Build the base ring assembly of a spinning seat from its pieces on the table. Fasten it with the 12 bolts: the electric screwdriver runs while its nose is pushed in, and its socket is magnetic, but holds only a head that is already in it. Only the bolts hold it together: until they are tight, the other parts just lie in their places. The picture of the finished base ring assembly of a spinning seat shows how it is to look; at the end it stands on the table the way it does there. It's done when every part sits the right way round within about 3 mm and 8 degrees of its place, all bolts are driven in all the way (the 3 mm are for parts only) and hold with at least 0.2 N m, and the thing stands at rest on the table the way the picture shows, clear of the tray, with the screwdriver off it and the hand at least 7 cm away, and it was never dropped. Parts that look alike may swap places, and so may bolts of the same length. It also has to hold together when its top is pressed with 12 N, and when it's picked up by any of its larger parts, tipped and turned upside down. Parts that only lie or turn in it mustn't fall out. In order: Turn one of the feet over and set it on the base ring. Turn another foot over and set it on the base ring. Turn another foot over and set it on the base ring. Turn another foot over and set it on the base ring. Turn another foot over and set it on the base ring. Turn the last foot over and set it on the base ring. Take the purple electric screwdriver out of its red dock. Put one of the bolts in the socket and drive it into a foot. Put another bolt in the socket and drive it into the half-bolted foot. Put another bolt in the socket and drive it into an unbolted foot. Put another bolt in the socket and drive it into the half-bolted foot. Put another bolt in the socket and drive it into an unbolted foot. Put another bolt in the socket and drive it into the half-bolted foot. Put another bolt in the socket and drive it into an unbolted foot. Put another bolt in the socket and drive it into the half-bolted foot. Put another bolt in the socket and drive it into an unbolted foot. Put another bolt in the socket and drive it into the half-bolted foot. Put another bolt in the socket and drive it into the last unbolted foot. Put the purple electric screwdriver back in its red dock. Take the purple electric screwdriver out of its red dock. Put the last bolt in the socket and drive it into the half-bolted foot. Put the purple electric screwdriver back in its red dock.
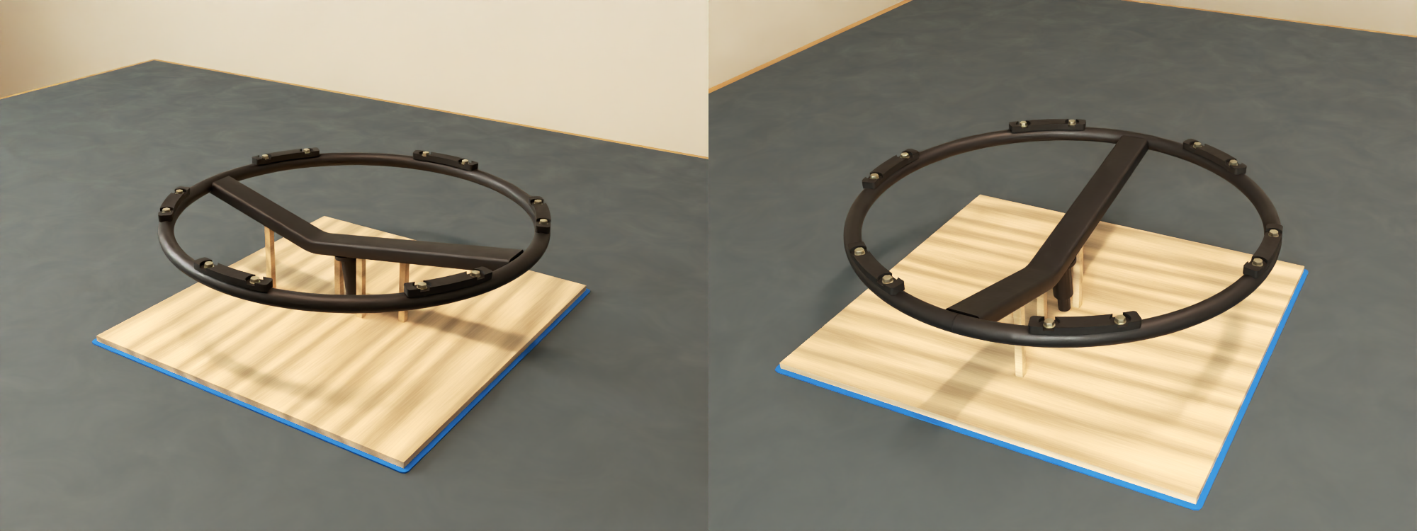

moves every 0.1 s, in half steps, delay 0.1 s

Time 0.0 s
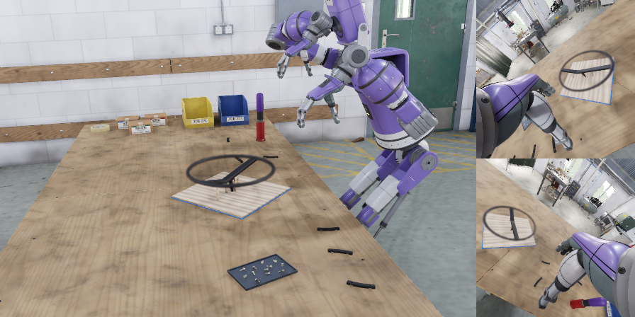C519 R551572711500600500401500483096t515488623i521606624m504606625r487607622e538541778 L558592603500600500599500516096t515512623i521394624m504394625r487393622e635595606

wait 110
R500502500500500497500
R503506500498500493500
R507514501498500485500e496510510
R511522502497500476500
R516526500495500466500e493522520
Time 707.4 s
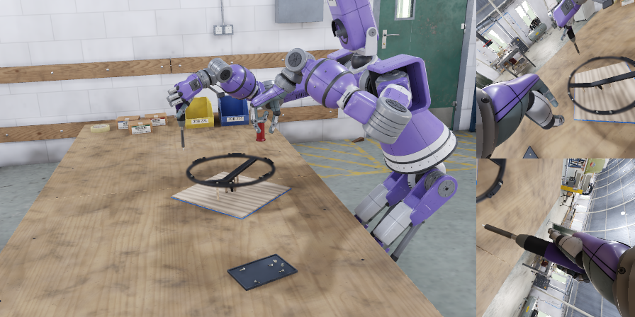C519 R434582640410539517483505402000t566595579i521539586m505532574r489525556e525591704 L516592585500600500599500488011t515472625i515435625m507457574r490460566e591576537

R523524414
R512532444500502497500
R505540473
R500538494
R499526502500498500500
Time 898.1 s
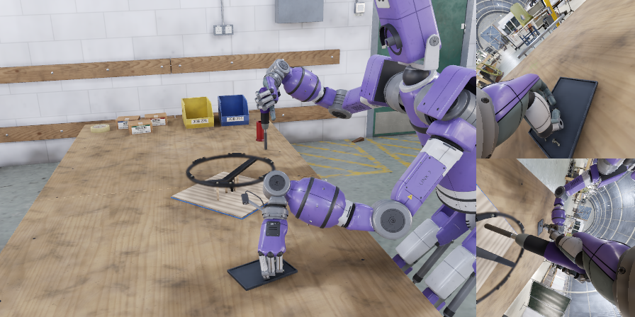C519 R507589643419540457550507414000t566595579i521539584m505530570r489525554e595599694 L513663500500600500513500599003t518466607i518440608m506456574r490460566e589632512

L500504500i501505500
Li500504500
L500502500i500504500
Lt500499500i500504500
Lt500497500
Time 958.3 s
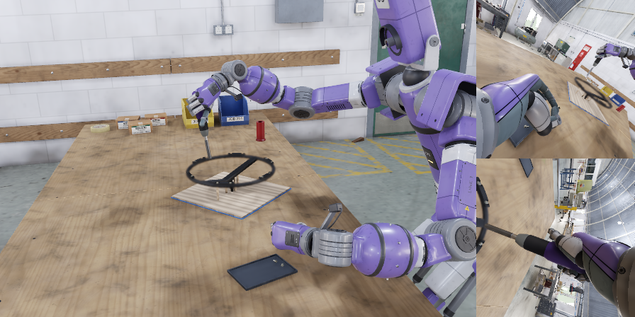C519 R455584607416554500500500400000t565595579i521538584m505529568r489525553e551590659 L529635516516527595598503483000t518460606i519448608m507455563r490457556e614634487

R531488402494488489500 L490464526556518467500
R528486402494488489500 L483464522550516461500
R528486399495488488500 L476468519544514453500
R530486399495488488500 L471472515538514448500
R533484399494488489500 L468476512532514446500
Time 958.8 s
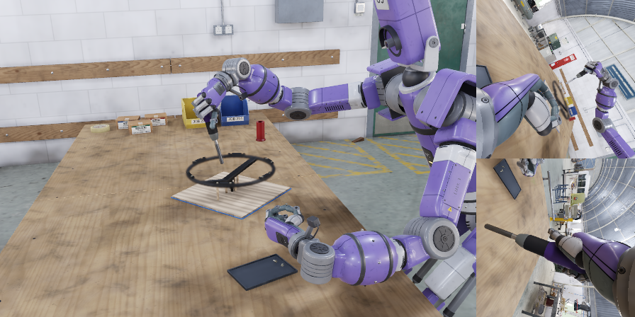C519 R463582580422561488511495401000t565595579i521538584m505529568r489525553e546587647 L525624521528474592592481466000t518460606i519448608m507455563r490457556e604634492

R534486397494488489500 L468480509528514444500
R535488400495488488500 L474484509519510458500
R536488398496486489500 L481490507512506471500
R533486399495488490500 L489496504506502484500
R532484397494488489500e494476434 L496498502
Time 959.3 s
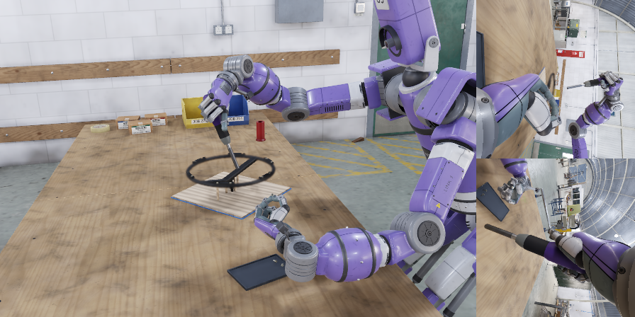C519 R472579553429567477521489403000t565595579i521538584m505529568r489525553e542584630 L518619523521448582576456452000t518460606i519448608m507455563r490457556e599632493

R529484398494488489500
R529482400494488489500
R531490407495488490500
R532494419497490492500
R532510443498494493500
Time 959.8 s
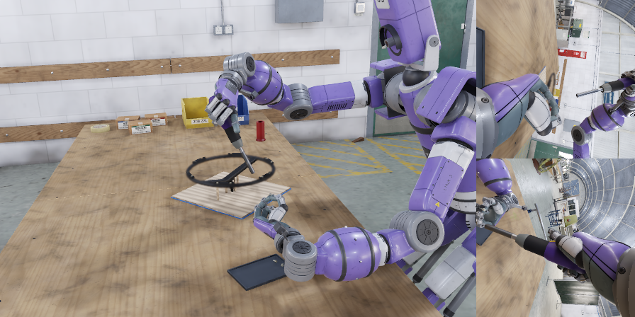C519 R480576527438571467530482406000t565595579i521538584m505529568r489525553e543578613 L518619523520447582576455452000t518460606i519448608m507455563r490457556e599631493

R529526470498496496500
R523534489
R514530499498500499500
R508516499
hold
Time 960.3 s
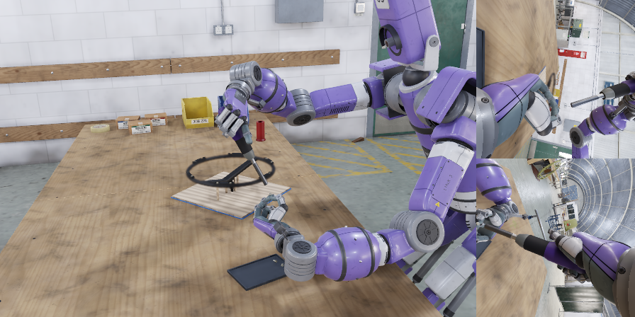C519 R485583521440572465531480407000t565595579i521538584m505529568r489525553e543584612 L518619523520447582576455453000t518460606i519448608m507455563r490457556e599631493

hold
hold
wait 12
L500496500
L497488500
L494482500
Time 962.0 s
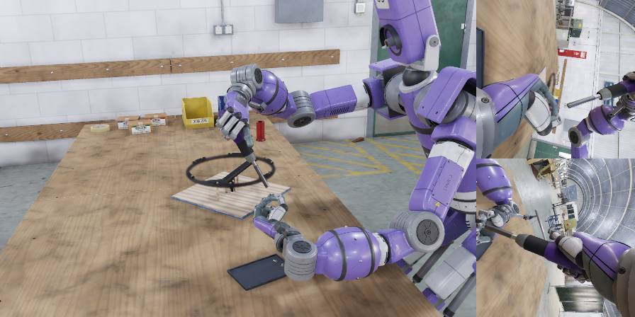C519 R486583521440572464531480407000t565595579i521538584m505529568r489525553e543584612 L517618523520447582576455453000t518460606i519448608m507455563r490457556e599631493

L493482502
L495486503
L495488503
L496490502
L499494502
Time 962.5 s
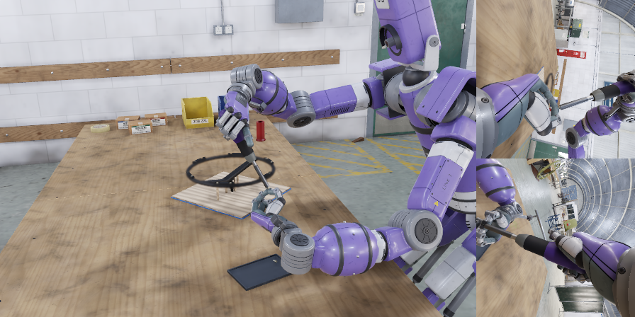C519 R485583521440572464531480407000t565595579i521538584m505529568r489525553e543584612 L516615524520447582576455452000t518460606i519448608m507455563r490457556e598630493

hold
hold
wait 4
L500498503
L502498504499498502500
L502498504496490502500
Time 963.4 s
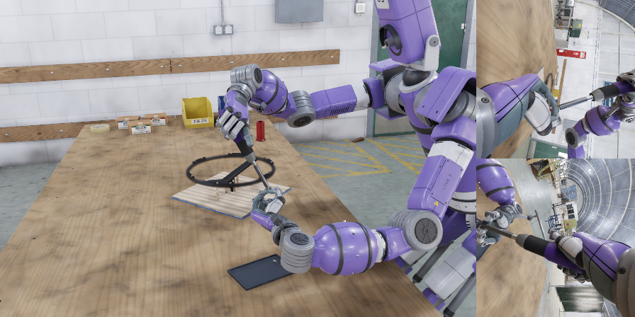C519 R485583521441572465531480407000t565596579i521538584m505529568r489525553e543584612 L516614524520447582576455453000t518460606i519448608m507455563r490457556e598631493

L502498501490482502500
Rm500503492 L500498500487476502500
L500498500486474504500
L502500501486472504500
L503500500485472502500
